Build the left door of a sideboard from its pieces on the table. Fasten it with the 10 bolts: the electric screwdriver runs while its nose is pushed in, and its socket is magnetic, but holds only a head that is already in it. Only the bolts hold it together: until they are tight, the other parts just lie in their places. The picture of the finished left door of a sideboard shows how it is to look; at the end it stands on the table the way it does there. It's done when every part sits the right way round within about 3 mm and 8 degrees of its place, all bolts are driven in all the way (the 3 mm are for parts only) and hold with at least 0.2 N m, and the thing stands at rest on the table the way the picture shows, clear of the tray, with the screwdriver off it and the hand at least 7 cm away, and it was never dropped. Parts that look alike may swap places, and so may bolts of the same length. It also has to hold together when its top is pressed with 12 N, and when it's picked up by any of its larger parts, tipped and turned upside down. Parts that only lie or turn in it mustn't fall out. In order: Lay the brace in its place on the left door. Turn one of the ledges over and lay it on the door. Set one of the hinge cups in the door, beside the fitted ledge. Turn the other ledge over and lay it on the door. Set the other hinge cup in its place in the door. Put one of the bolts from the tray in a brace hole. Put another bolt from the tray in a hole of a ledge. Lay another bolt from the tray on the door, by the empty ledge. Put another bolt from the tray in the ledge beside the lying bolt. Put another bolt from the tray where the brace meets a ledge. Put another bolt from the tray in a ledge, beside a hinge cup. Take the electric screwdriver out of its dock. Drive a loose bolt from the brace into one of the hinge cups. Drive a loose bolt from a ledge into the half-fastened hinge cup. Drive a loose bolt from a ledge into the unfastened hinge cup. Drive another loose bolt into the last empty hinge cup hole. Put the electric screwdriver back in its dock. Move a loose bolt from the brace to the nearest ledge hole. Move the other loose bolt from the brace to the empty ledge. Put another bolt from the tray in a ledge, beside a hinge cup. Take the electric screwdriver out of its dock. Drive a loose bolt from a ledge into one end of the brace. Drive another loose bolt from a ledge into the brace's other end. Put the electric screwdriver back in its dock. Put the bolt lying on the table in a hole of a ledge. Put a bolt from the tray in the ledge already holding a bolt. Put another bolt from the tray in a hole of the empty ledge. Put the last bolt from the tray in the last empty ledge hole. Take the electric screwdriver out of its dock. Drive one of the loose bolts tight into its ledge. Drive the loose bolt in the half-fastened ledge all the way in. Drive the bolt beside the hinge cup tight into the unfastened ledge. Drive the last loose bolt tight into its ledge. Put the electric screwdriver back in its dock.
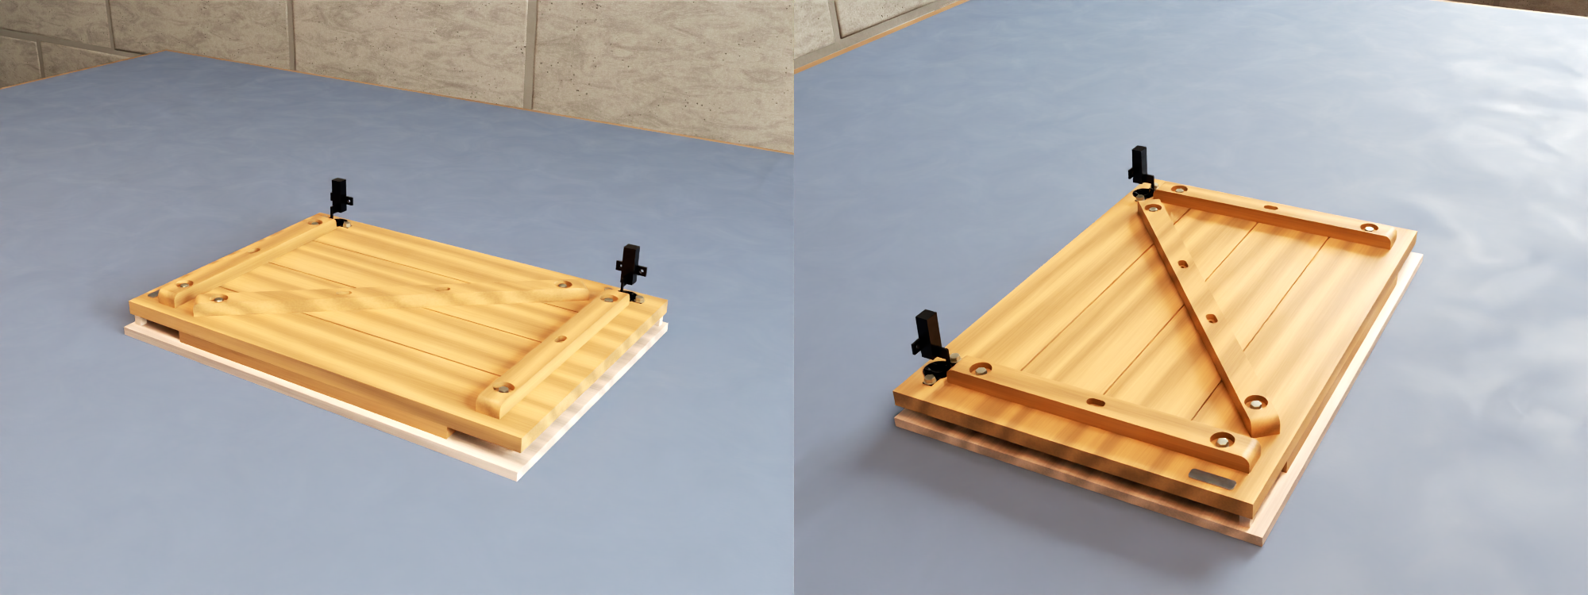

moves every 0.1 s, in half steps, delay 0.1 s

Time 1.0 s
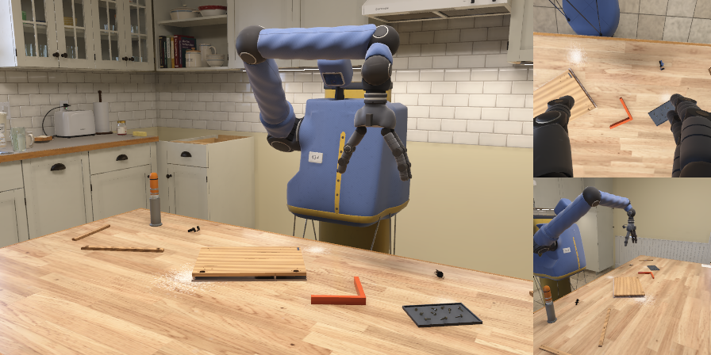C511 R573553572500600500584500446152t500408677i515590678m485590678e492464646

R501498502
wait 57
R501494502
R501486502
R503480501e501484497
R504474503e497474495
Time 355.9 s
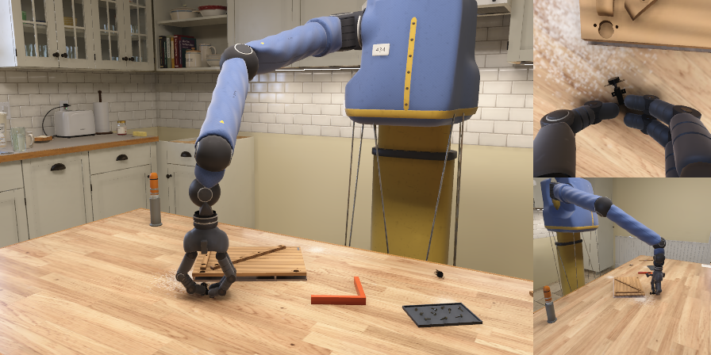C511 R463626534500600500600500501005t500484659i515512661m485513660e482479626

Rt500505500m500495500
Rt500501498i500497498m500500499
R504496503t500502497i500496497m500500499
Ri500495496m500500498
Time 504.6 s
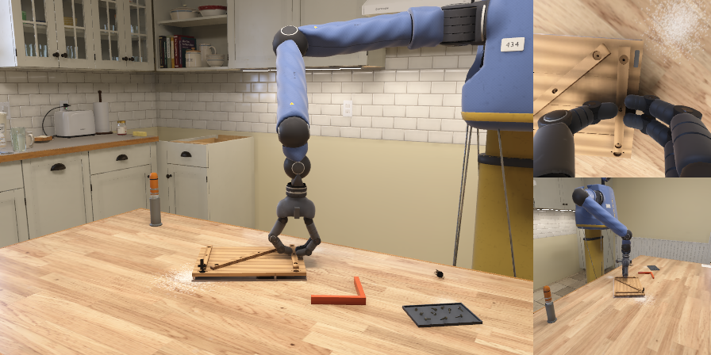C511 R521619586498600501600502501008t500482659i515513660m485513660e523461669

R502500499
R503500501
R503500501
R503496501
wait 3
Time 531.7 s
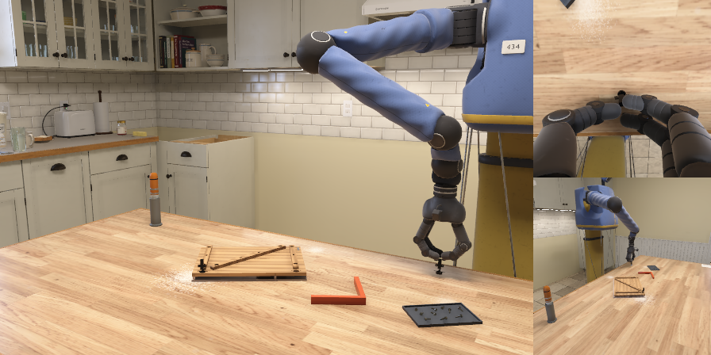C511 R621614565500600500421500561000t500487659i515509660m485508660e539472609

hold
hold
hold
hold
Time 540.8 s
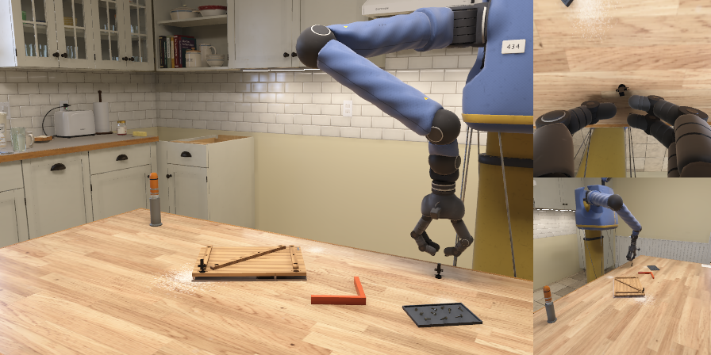C511 R620610564506599509421499561016t500480659i515518660m485519660e539468608

R503478501
R503474501
R503476501
R503486501
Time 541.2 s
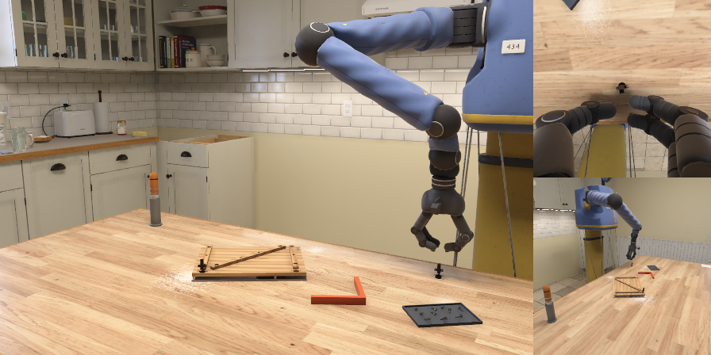C511 R620607564506599509421499561016t500480659i515518660m485519660e538466609

hold
R503498501
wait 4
Rt500493506i500507506m500507506
Rt500474517i500528517m500527517
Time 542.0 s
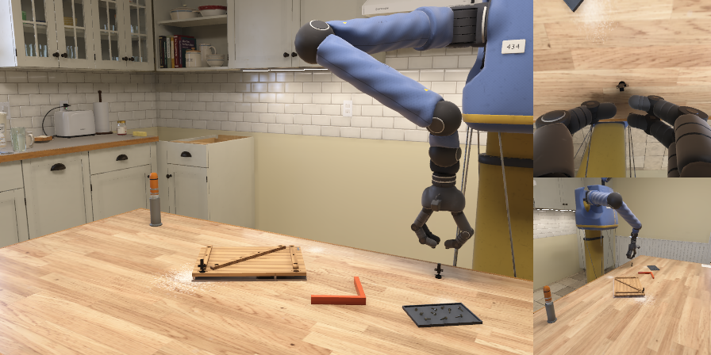C511 R620605564506599509421499561016t500480659i515518660m485519660e538465609

Rt500450520i500554520m500553520
Rt500443513i500562511m500561511
Rt500454501m500544501
Ri500522496m500522496
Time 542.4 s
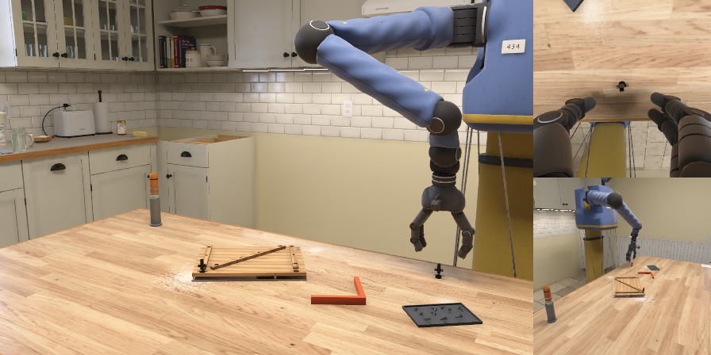C511 R620605564506599509421499561111t500434681i515568682m485568682e538465609

Rt500489497m500508498
Ri500503499
hold
hold
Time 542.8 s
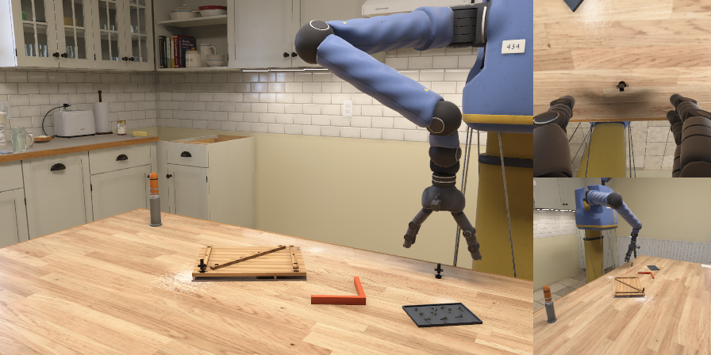C511 R620605564506599509421499561152t500408677i515590678m485590678e538465609

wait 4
Rt500501500i500499500m500499500
R504490498t500509500i500491500m500491500
R503480496501504502500t500512500i500488500m500488500
R502480495499520503500t500511499i500489499m500490499
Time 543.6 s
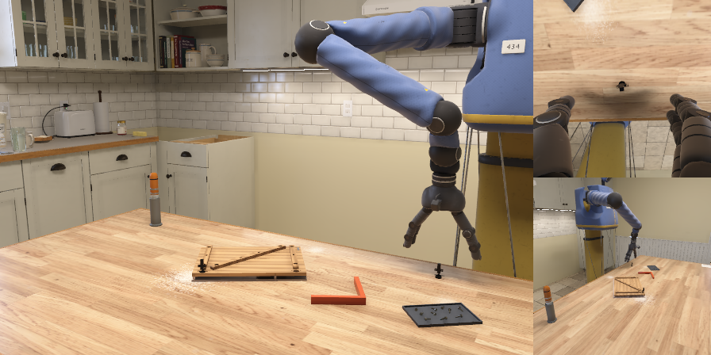C511 R620604564506599509421499561152t500411677i515588678m485587679e538465609

R504490496500542504500t500508499i500489499m500490499
R504498498501558506500t500507500i500489500m500489500
R503500496501562506500t500506500i500487500m500488500e497512508
R503500496499564507500t500506500i500487500m500488500
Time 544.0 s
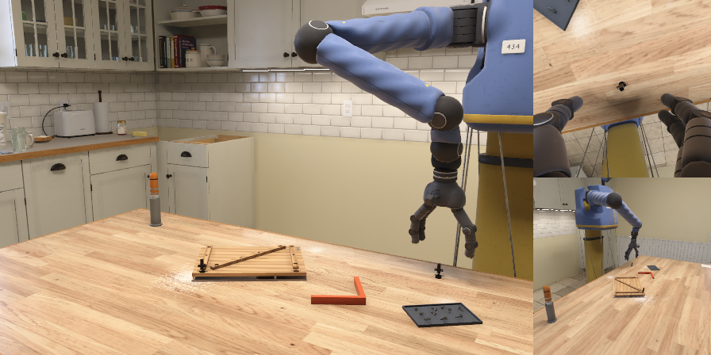C511 R621602563505600508436497577129t500423677i515574678m485574678e537465610

R502498495499564507500t500507500i500488500m500489500
R502500495499564507500t500508500i500487500m500488500
R502502495500562504500t500508500i500487500m500488500e499512507
R502502495500562504500t500509500i500488500m500488500
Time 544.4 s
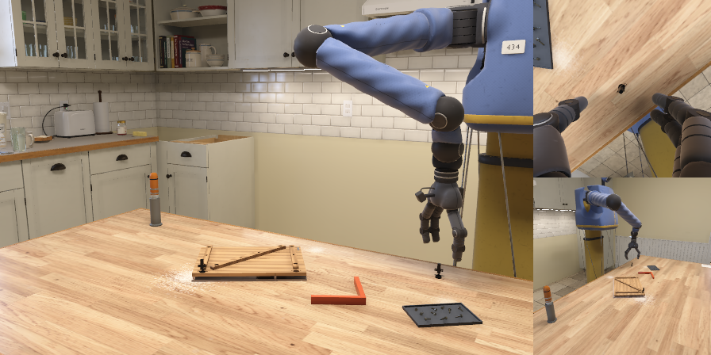C511 R620602562504600505481495598106t500431677i515559678m485560678e537468611

R502502495498562505500t500509500i500488500m500488500
R504502496498564505500t500510500i500488500m500488500
R505502497497564504500t500510500i500488500m500488500
R504502498497562504500t500510500i500488500m500488500e498512510
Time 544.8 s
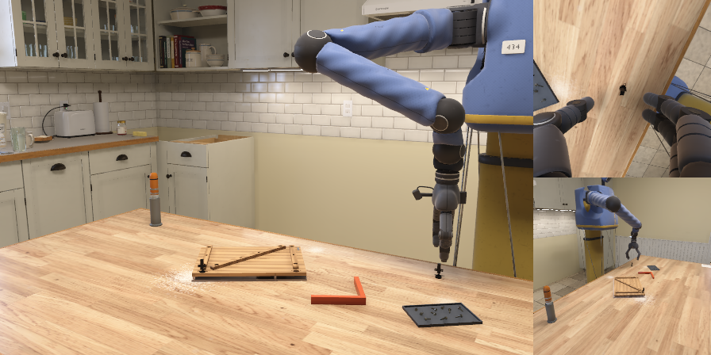C511 R620604560502600503530496595081t500442677i515544678m485546678e537472612

R503502496497562504500t500511500i500488500m500488500
R503502496497558504500t500512500i500488500m500488500
R504504498499546503500t500512500i500488500m500488500
R503508496498528501500t500512500i500494500m500488500
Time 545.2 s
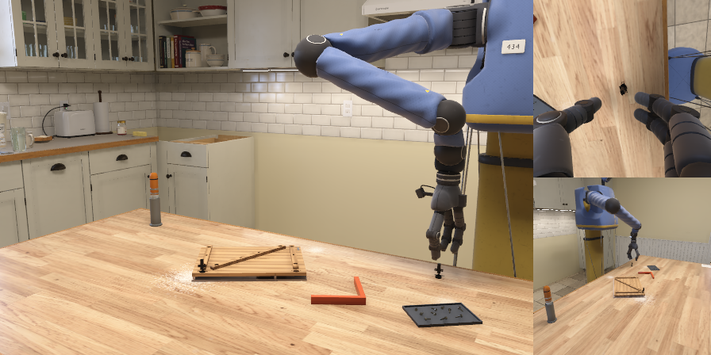C511 R620605559501600501574499567050t500456677i515528678m485530678e537475613

R502516495498512501500t500513500i500495500m500494500
R504514498t500513500i500496500m500495500
Rt500513500i500497500
Rt500503499i500497499m500496499
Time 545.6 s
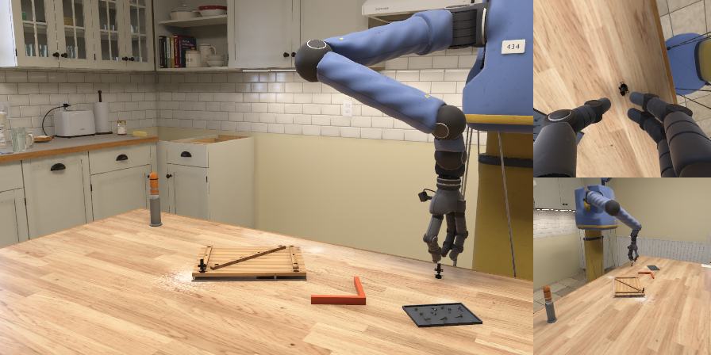C511 R620608559500600500583500556028t500470677i515521678m485520678e538478613

Rt500508496i500492497m500492497
Rt500513494i500488496m500488496
Rt500513495i500489496m500490496
Rt500509496i500492497m500493497
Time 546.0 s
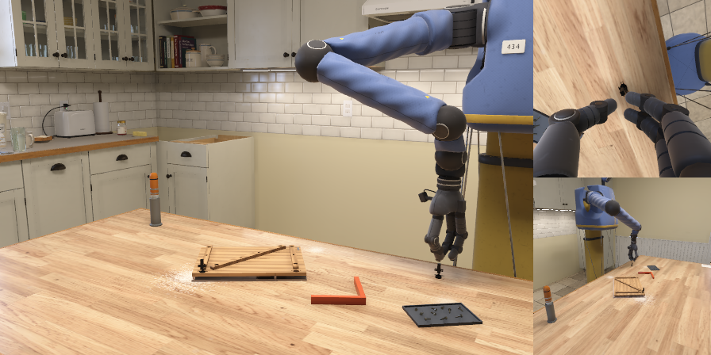C511 R620608559500600500582500557007t500483674i515512676m485512676e538478613

Rt500492505i500510504m500510504
hold
Rm500510504
Ri500504501
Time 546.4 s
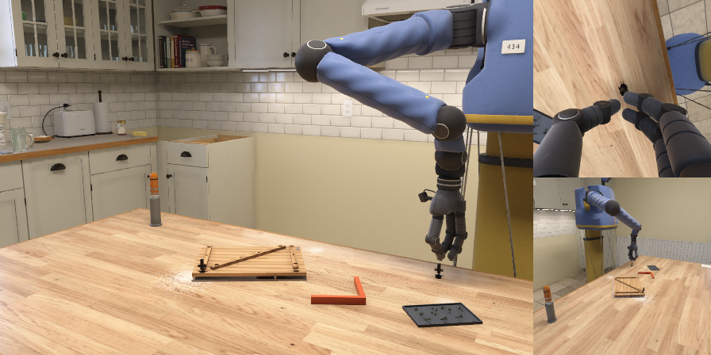C511 R620608559500600500582500557008t500483675i515514677m485514677e538478613

hold
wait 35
R501504502
R500514504
R498522505
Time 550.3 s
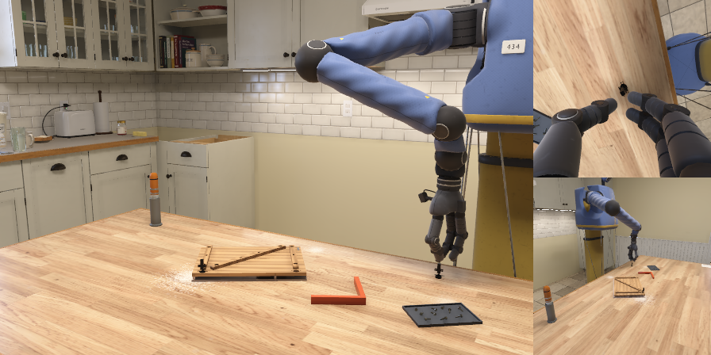C511 R620608559500600500582500557015t500480677i515518678m485517678e538478613

R497524504e499510507
R501522502
R504520503
R504514503
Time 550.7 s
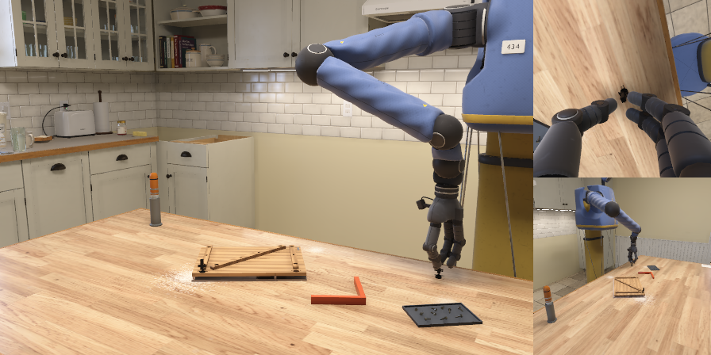C511 R619614559500600500582500557015t500480677i515518678m485517678e539481614

hold
hold
hold
R502498499
hold
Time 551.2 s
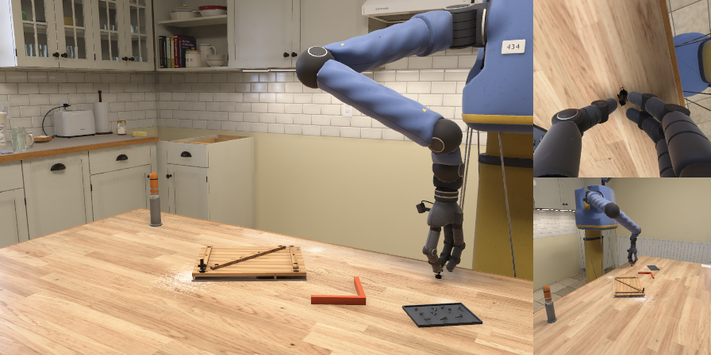C511 R619616560500600500582500557015t500480677i515518678m485517678e539483614

hold
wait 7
Rt500505500i500495500m500494500
hold
Rt500505500i500495500m500494500
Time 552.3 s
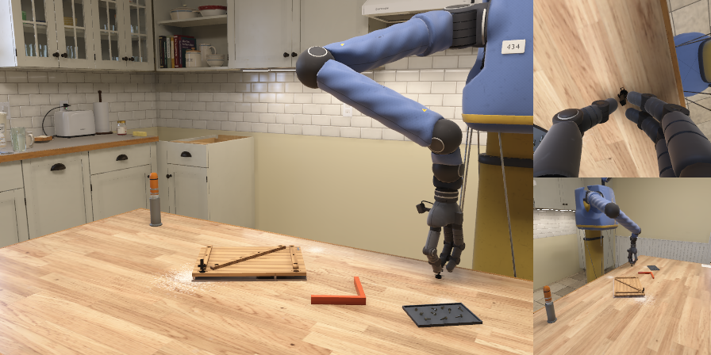C511 R619616560500600500582500557013t500481677i515517678m485517678e539483614

Rt500505500i500495500m500494500
Rt500505500i500495500m500494500
Rt500505500i500495500
Rt500502499i500498499m500498499
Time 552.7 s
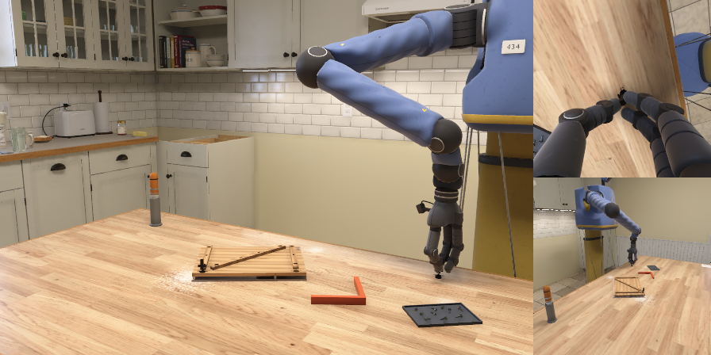C511 R619616560500600500582500557000t500488677i515511679m485508679e539483614

Rt500504498i500496498m500498498
Rt500506497i500495497m500496498
Rm500497498
Rt500506498i500493498m500497499
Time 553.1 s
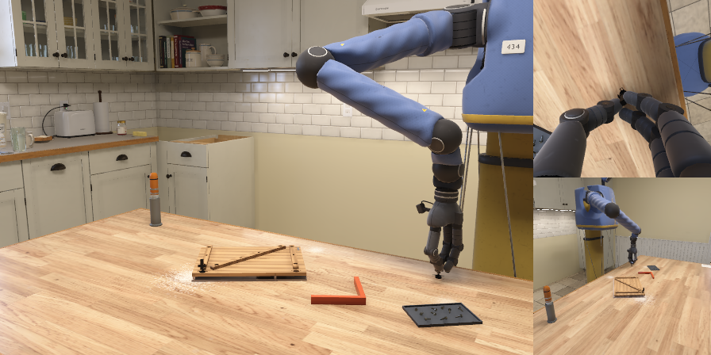C511 R619616560500600500582500557000t500489676i515511678m485505677e539483614

hold
Rt500505498
Rt500506497i500493497m500498499
hold
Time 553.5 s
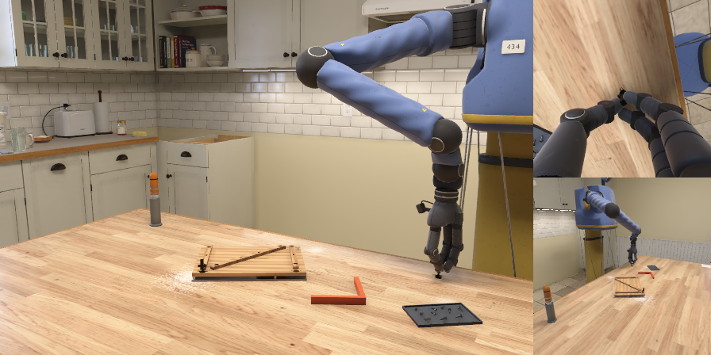C511 R619616560500600500582500557000t500490676i515511679m485504677e539483614

hold
R503492501m500498499
R502478499i500492497
R493468499t500505498
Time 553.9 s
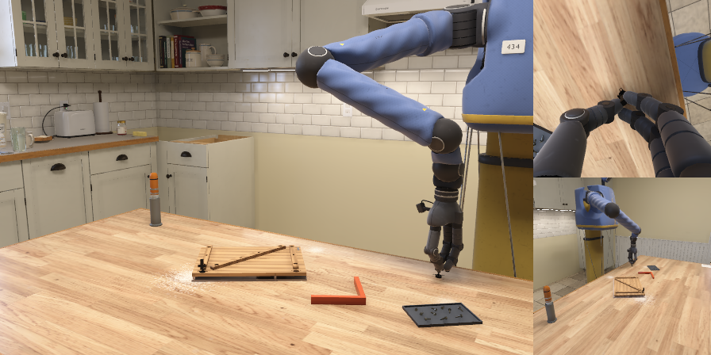C511 R619615560500600500582500557000t500490676i515511678m485504676e539482614

R473470500502498499500
R453476501502496499500
R436480501503492501500
R420484502503490501500e475466548
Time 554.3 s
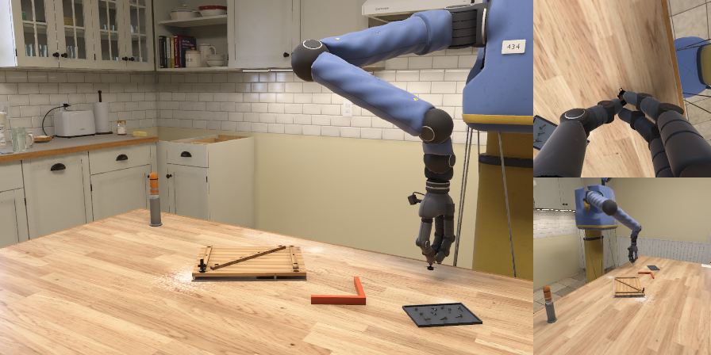C511 R613610559501600500582499558000t500490676i515511678m485504676e536477619

R411488500503490501500
R405488498503490501500
R406488500503492501500
R406488500502492499500
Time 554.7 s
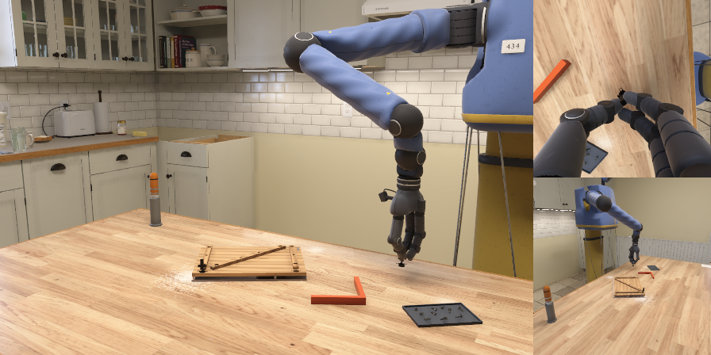C511 R593607559500600503577498564000t500490676i515511678m485504676e531471629

R406488500502490499500e485474541
R406488500501490502500
R403486499501492502500
R405486498503492501500
